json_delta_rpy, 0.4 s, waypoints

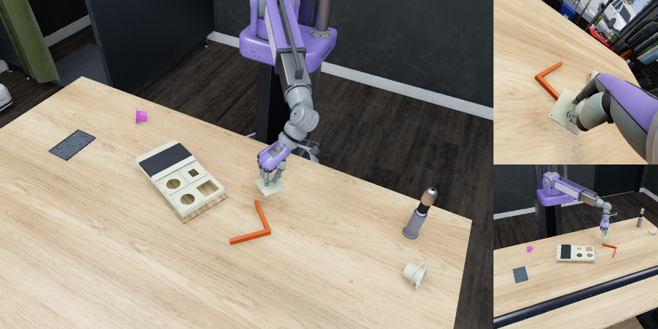R 644 294 103, -1 0 -100, 84 -54 -1, 0, tips 15 36 122, 15 65 122, 7 32 70, -8 29 64, -17 31 56. Base. Camera 1425 619 1021, -62 -33 -71, -48 88 1

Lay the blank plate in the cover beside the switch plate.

{"arm": {"position": {"x": 62.1, "y": -147.6, "z": -7.9}, "rotation": {"roll": 0.0, "pitch": -0.6, "yaw": 9.8}, "thumb": {"thumb_x": 1.0, "thumb_y": 10.1, "thumb_z": -3.5}, "index": {"index_x": 2.0, "index_y": -10.0, "index_z": -1.8}, "middle": {"middle_x": -0.1, "middle_y": -0.2, "middle_z": 0.4}, "ring": {"ring_x": -0.3, "ring_y": 0.4, "ring_z": -1.5}, "little": {"little_x": 0.5, "little_y": -0.1, "little_z": 0.8}}, "base": {"forward": 0.0, "left": -0.2, "turn_left": 0.0}}
